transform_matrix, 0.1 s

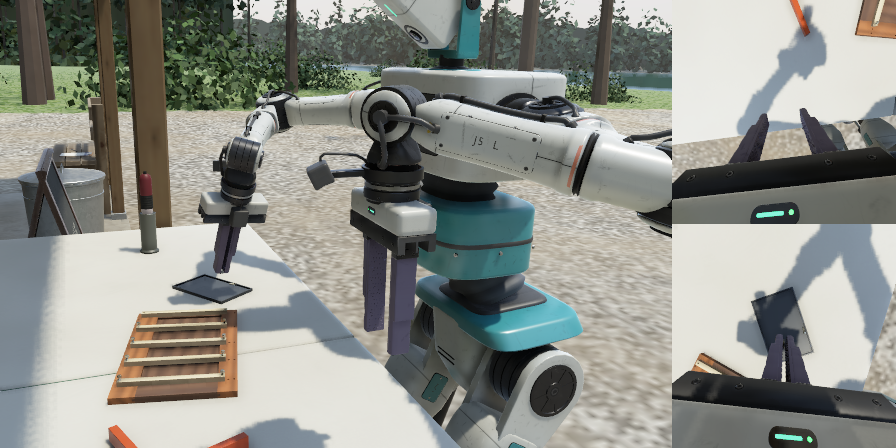R 414 -300 823, 14 -28 -95, -99 -13 -11, 6. L 341 330 938, 0 0 -100, 0 -100 0, 56. Base. Camera 656 948 1257, -36 -90 -26, -93 37 2
right matrix: 0.094 -0.986 0.140 0.414 -0.950 -0.130 -0.283 -0.300 0.297 -0.106 -0.949 0.823; gripper: 0.006
left matrix: 1.000 -0.001 -0.004 0.341 -0.001 -1.000 -0.003 0.330 -0.004 0.003 -1.000 0.938; gripper: 0.056
base: 0.000 0.000 0.000

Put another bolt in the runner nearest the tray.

right matrix: 0.022 -0.989 0.147 0.418 -0.999 -0.018 0.031 -0.268 -0.028 -0.148 -0.989 0.838; gripper: 0.000
left matrix: 1.000 -0.001 -0.003 0.340 -0.001 -1.000 -0.001 0.330 -0.003 0.001 -1.000 0.938
